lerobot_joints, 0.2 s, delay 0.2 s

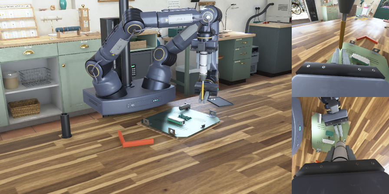R joints -30 56 36 56 -39 93 -59, 455 144 288, -1 0 -100, 87 50 -1, 35. L joints 19 39 -11 127 96 60 5, 445 152 121, 57 -76 -31, -80 -61 1, 9. Torso joints 481. Base. Camera 1546 -836 614, -81 50 -31, 53 85 -2
{"right_j1.pos": -30.2, "right_j2.pos": 56.5, "right_j3.pos": 35.7, "right_j4.pos": 55.8, "right_j5.pos": -39.3, "right_j6.pos": 92.9, "right_j7.pos": -58.8, "right_grip.pos": 32, "left_j1.pos": 19.4, "left_j2.pos": 38.6, "left_j3.pos": -10.8, "left_j4.pos": 126.6, "left_j5.pos": 96.5, "left_j6.pos": 60.0, "left_j7.pos": 5.2, "left_grip.pos": 8, "t1.pos": 480.9, "forward.pos": 0.0, "left.pos": 0.0, "turn_left.pos": 0.0}

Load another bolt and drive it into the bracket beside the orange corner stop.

{"right_j1.pos": -30.3, "right_j2.pos": 56.2, "right_j3.pos": 35.7, "right_j4.pos": 55.7, "right_j5.pos": -39.3, "right_j6.pos": 93.1, "right_j7.pos": -58.8, "right_grip.pos": 0, "left_j1.pos": 20.2, "left_j2.pos": 38.4, "left_j3.pos": -11.2, "left_j4.pos": 126.7, "left_j5.pos": 95.3, "left_j6.pos": 60.6, "left_j7.pos": 5.2, "left_grip.pos": 9, "t1.pos": 481.1, "forward.pos": 0.1, "left.pos": -0.2, "turn_left.pos": 0.0}
